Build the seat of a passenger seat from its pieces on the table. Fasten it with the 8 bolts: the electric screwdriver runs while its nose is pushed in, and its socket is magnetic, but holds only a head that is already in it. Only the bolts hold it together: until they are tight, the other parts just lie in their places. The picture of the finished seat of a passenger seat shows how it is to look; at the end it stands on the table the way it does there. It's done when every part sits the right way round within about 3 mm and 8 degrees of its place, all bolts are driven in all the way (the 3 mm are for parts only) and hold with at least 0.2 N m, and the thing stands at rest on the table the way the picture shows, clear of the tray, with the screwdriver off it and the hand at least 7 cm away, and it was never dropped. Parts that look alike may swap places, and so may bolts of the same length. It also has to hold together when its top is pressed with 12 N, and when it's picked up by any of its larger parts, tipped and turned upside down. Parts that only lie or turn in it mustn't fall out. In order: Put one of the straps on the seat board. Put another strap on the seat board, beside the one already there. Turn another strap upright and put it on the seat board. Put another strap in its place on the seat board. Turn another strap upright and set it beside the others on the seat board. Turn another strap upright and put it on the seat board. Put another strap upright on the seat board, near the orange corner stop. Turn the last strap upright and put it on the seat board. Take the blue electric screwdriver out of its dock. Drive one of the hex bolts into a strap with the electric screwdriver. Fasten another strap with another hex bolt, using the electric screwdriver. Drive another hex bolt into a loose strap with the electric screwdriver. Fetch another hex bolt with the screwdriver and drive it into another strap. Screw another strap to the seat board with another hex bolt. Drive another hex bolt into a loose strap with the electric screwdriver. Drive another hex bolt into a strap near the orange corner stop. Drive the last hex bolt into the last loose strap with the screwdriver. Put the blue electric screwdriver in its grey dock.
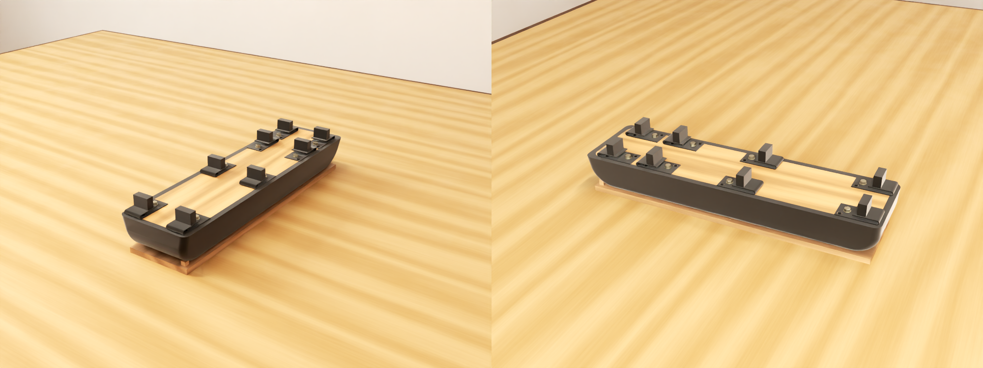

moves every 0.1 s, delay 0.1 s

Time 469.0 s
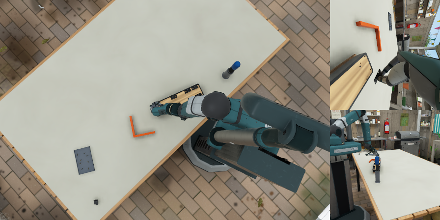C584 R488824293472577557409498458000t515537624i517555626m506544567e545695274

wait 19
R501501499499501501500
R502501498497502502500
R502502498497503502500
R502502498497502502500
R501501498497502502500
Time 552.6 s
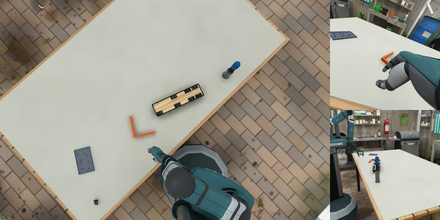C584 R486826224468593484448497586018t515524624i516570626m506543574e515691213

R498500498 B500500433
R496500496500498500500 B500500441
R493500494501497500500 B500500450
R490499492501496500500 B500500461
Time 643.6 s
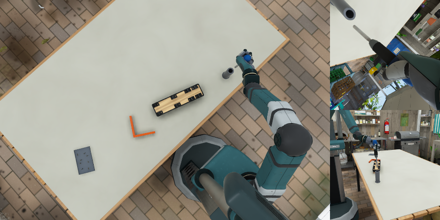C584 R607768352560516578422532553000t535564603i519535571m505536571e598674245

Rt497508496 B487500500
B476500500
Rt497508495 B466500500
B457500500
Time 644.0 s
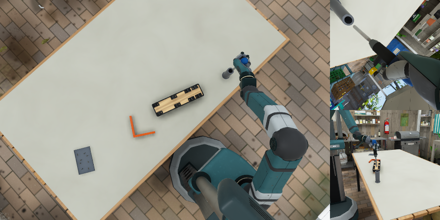C584 R602768347560517578422532553000t535564603i519535571m505536571e594674242

B449500500
Rt498509494 B442500500
B437500499
B434500499
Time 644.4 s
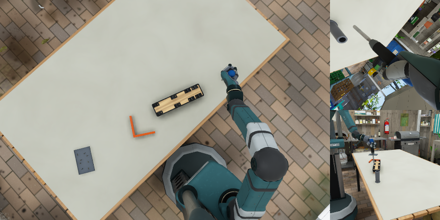C584 R586768331560516578422532553000t535564602i519535571m505536571e579674227

R500499499 B432500500
Ri502509484 B432500500
Rt497509494 B434500500
B439500500
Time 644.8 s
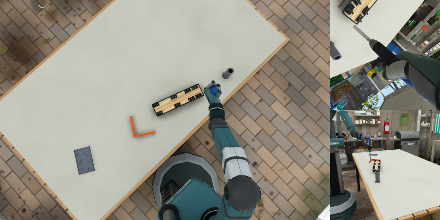C584 R565768310560516578422532553000t535564602i520535571m505536571e558674207

B444500500
B451500499
Rt497510494 B459500499
B469500500
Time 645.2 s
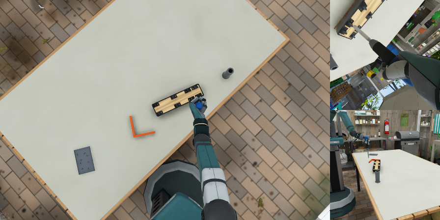C584 R549768294560516578422532553000t535565602i520535571m505536571e540674190

B479500500
B489500500
R499500501t497510493 B497500502
R496500501 B501500508
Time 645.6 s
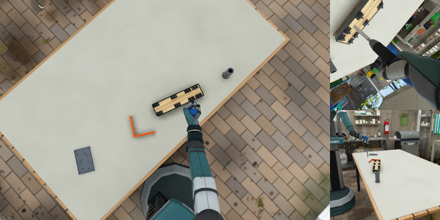C584 R543768289560516578422532553000t535565602i520535571m505536571e533674183

R491500501500498501500 B501500515
R484499501500497500500 B500500522
R481498500500497500500 B500500529
R481499500499497501500t497510493 B500500536
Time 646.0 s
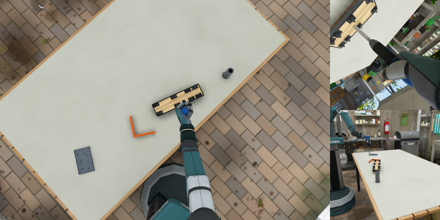C584 R530768290554516583418532547000t535565602i520535571m505536571e530674184

R482499500499497501500m503508479 B500500542
R481499499500497500500 B500500548
R482499498500497500500 B500500553
R483499497499497500500 B500500559
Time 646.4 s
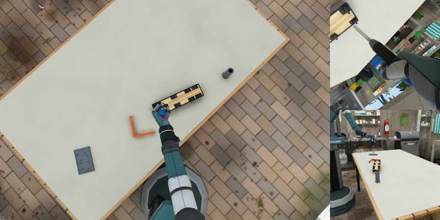C584 R500768289538516591411532532000t535565602i520535571m506536571e519674184

R484499496499497501500m502508479 B500500564
R485499495500497501500t498510493 B500500568
R487499495500497500500 B500500572
R488500495499497500500 B500500576
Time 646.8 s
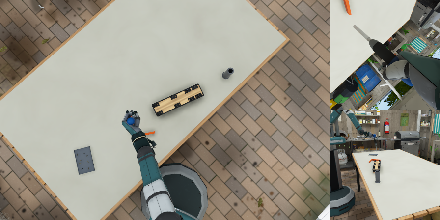C584 R461768279516516597406532510000t535565601i520535571m506536571e504674181

R489499495 B500500579
R491499494499498500500 B500500581
R493499494 B500500583
R495499495t498505497m501508480 B500500584
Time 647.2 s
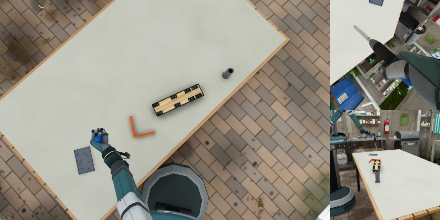C584 R420768257490517598407532485000t536566601i520535571m506536571e489674174

R496499496500499501500t498501500 B500500585
R497499496t499500500 B500500585
R498500497499499500500 B500500585
R500499498 B500500584
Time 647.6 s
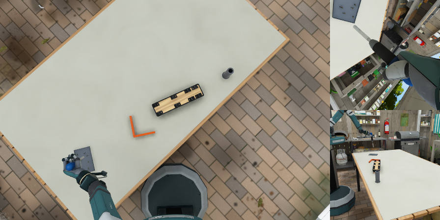C584 R387768226464516592414531461000t536563603i520535571m505536570e475675163

R501499500 B500500583
R502499502499500500500 B500500581
R503499504499501500500 B500500578
R504499505i501509484 B500500574
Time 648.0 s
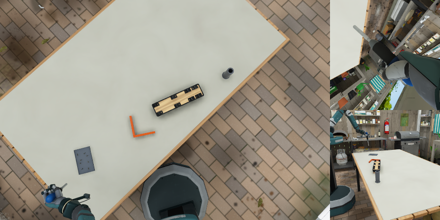C584 R365768190443517581426532441000t536563603i520535571m505536570e465675150

R504499507500501500500 B500500570
R504499509500501500500 B500500565
R504499510499502499500 B500500560
R504499511499502499500 B500500555
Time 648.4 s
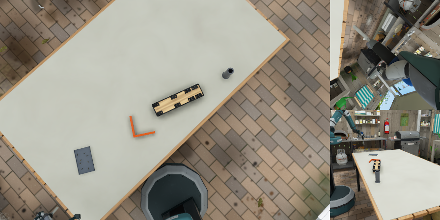C584 R354768160429516569438532429000t536563603i520535571m505536570e459674139

R503499512500502500500 B500500551
R503499513500502500500 B500500545
R503500515499503499500 B500500538
R503499517499503499500 B500500531
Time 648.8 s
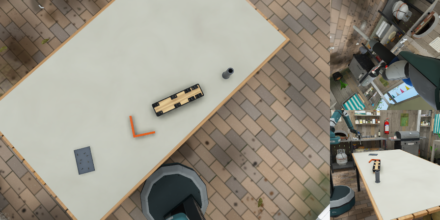C584 R351768140422516561446532422000t536563603i520535571m505536570e457674131

R503499518500503500500 B500500524
R503499518500503500500 B500500518
R502499518500503500500 B500500511
R502499518500503500500 B502500504
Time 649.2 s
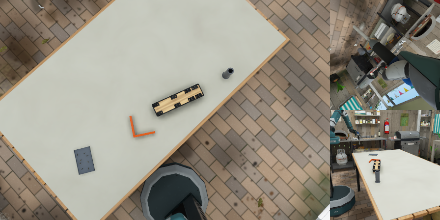C584 R350768137421516559448532421000t536563603i520535571m505536570e457674128

R503499518499503499500i500510484 B511500500
R502499515499503499500 B526500499
R500500510 B540500500
R498502506 B549500500
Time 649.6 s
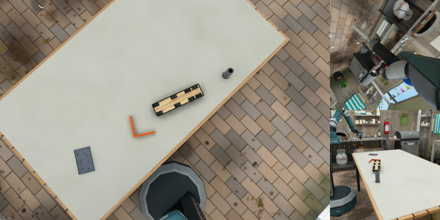C584 R347767148423516562445532423000t536563603i519535571m505536570e453674134

Rt498503499 B550500500
Rt498504498 B544500500
Ri501510484 B531500500
Rt498505498 B514500499
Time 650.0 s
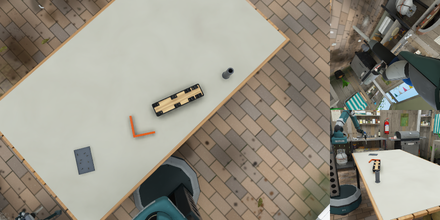C584 R332768164423517562445532423000t535563603i519535571m505536570e440674149

R503497501500501500500 B503500493
R505497508500502500500t499503498 B499500481
R504499522500504500500t499503498i502509484 B499500466
R505501532499505499500t499502498 B500500452
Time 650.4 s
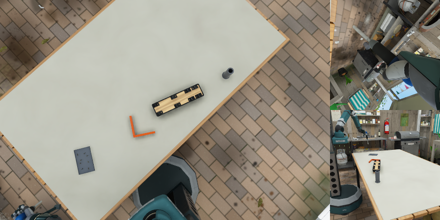C584 R333767174427516566440532427000t535563603i519535571m505536570e438674154

R509500533499506499500 B500500441
R511498530500506500500 B500500433
R511499525500505500500i501510485 B500500428
R509499518500504499500t499502499 B500500426
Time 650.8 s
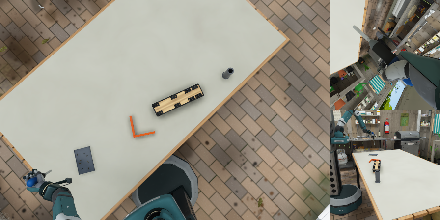C584 R348768217447516583423532445000t536562603i520535571m505535570e443674169

R506499510 B500500427
R503499503 B500500432
R498500495499499500500 B500500441
R491499488499498500500 B500500451
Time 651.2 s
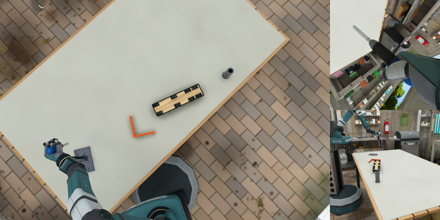C584 R370768250468516593412533464000t536562603i519535571m505535570e452673183

R486499482500496500500 B500500464
R481499477500495500500 B500500478
R478499473499494500500
R477499473499494500500
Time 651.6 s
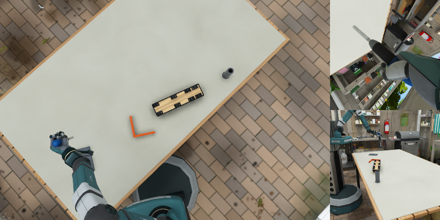C584 R374768255471516594411532467000t536562603i519535571m505535570e455674186

R482499478499495500500m502509481
R490499486499497500500
R495499493
hold
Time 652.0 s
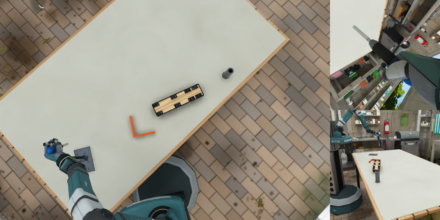C584 R368768247465517592413532462000t536562603i519535571m506536570e453674183

hold
hold
hold
hold
hold
hold
hold
Ri502510486m501509481
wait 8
R499501498499500499500i501510486
R498504496498499497500
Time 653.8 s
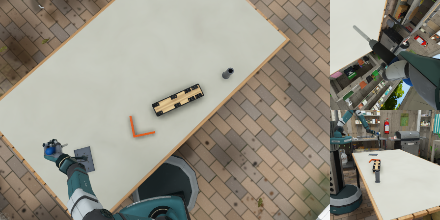C584 R367768247465517592413532461000t536562603i520535571m505536570e452674183

R495508493495498494500
R491513489493498491500
R488519484491497488500
R486524479490496486500
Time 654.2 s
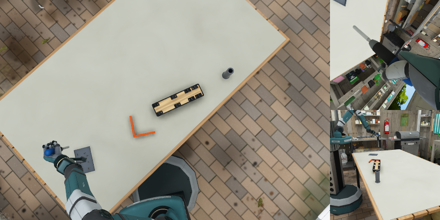C584 R365772244465524590417537458000t536562603i520535571m505536570e451674182

R485527478490496485500
R484527478490496485500
R484529478490496484500
R484531477491496484500
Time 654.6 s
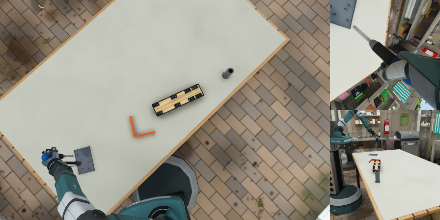C584 R359784236467543584429547448000t536562603i520535571m505536570e446678181

R484533478491496484500
R483535478491496484500
R484534479492497485500
R486531479493497486500
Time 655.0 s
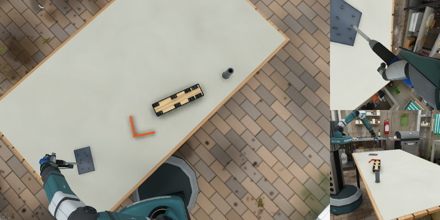C584 R353799228475560576444555438000t536562603i520535571m505536570e437688181

R489524483494498489500
R492515488496499493500
R495507492498499496500
R498502495
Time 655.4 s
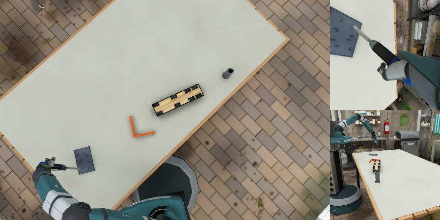C584 R348811221483569571455559432000t536562603i520535571m505535570e429698181

hold
R500499498499500500500m501509482
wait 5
Rm502509482
hold
hold
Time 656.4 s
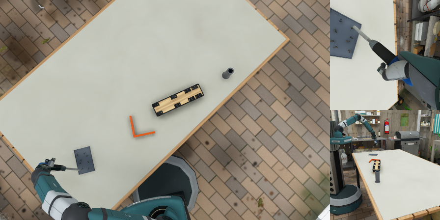C584 R348812221484569570456559432000t536562603i520535571m505536570e429699180

hold
hold
Rm501509482
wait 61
Rm501509483
R503497499500500502500
R508494501501501505500
R515489503503502509500
R521487504504502512500
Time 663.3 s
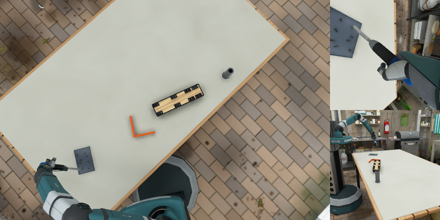C584 R350810221481567572452558433000t536562603i520535571m505536570e430697180

R525486505505503514500
R527487507506504515500
R528488508506504516500
R529490508507504516500m501509482
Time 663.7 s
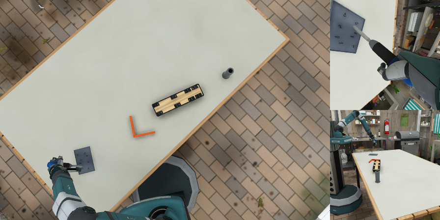C584 R360804225471555578437551441000t536562603i520535571m505536570e437687181

R529493508507504516500
R527495509507504516500
R524497508507504514500
R521499507506503512500
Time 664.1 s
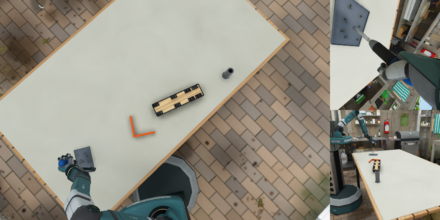C584 R372801228465539585423540450000t536562603i520535571m505536570e441684183

R515499505504502509500
R509499503503501505500
hold
hold
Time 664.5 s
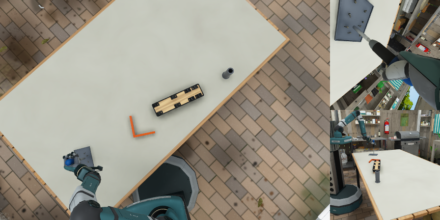C584 R377800230463529588418534454000t536562603i520535571m505536570e440686186

hold
R500499500499500500500
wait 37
R499499495499499500500
R498500489499498500500m501509481
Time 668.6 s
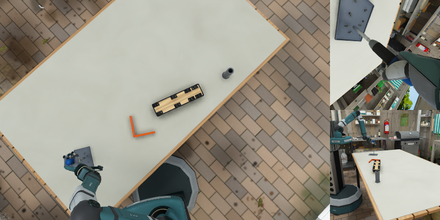C584 R377800230463529588417534455000t536562603i520535571m505536570e440687186

R495500479499496500500
R493500470500494499500
R492500468500493499500
R492502471499494500500
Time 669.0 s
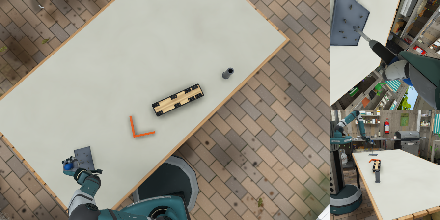C584 R375801222458530586420534450000t536562603i520535571m505536570e439686182

R494505480499496500500
R496507489
R498506494
R499503496499499500500
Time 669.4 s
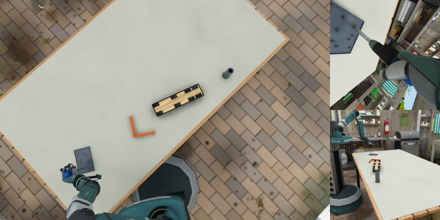C584 R373803214453530583423534445000t536562603i520535571m505536570e436688179

R499502495500499499500
R498502494500498499500
R497502492500498500500
R496501489500498500500
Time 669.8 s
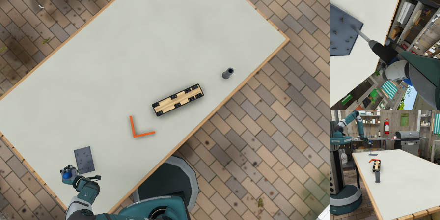C584 R372803212452530582425534444000t536562603i519535571m505535570e435688178

R497501489499498500500
R499501491499498500500
R501501494
R503501496500499501500m502509482
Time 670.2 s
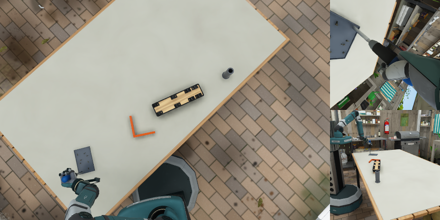C584 R370803208450531581426534441000t536562603i519535571m505535570e435688176

R504501497
R503500498
R502498499
R501496500
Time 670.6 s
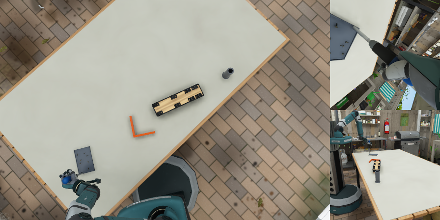C584 R371803206449530581427534441000t536562603i519535571m506535570e435688176

R502494502497502500500
R506494503494504500500
R509497506490507500500
R511501509486510500500
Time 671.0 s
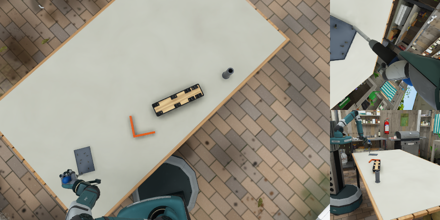C584 R373802207451533581425531442000t536562603i520535571m506536570e437685175

R513504511485511501500m501509482
R513505511485512501500
R513505511485512501500
R513505510485512501500
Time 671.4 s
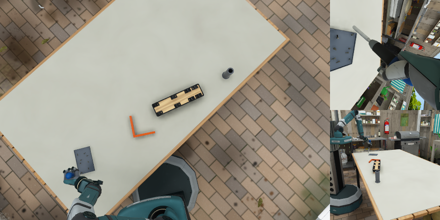C584 R378804211463549579416519449000t536562603i520535571m506536570e439683178

R513507510486512501500
R513509510486513501500
R513510511486513501500
R513510510486513501500
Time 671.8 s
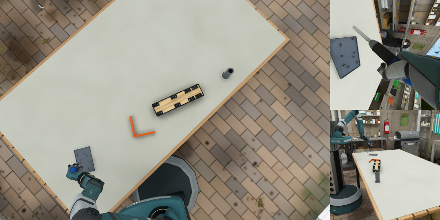C584 R384808216476564573407508463000t536562603i520535571m506536570e441683181

R513510510486514502500
R512509511487514502500
R512509512487514502500
R511509511487514502500
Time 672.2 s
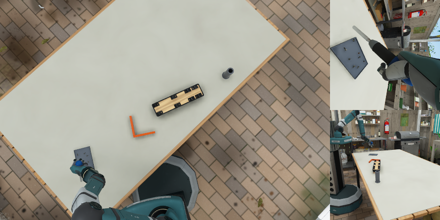C584 R390813220488577562402500482000t536562603i520535571m506536570e442684186

R512510511487514502500
R513511511488514502500
R513513511488515503500
R512514511488515503500
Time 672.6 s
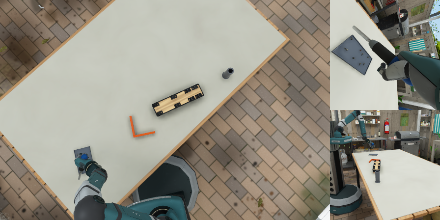C584 R396818225498587549400495503000t536562603i520535571m506536570e443686190

R512514511489515503500
R512514510489515503500
R513515509489515503500
R513514509490514503500
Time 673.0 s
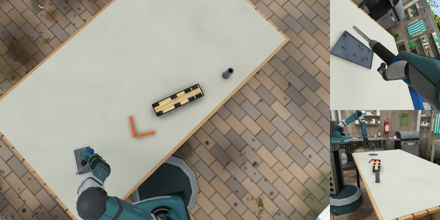C584 R401825229503594533404493527000t536562603i520535571m506536570e444690196

R510510507492511502500
R506506506495507502500
R503503502497504501500
R501500500
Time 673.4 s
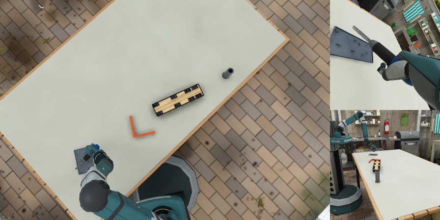C584 R406830233504597522410494543000t536562603i520535571m506535570e444693200

hold
Rm500509482
hold
R499499499500500501500
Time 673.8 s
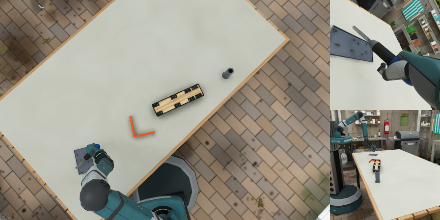C584 R406831233505598521411495544000t536562603i520535571m505536570e445693201

Rm501509482
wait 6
Rm502509482
hold
hold
hold
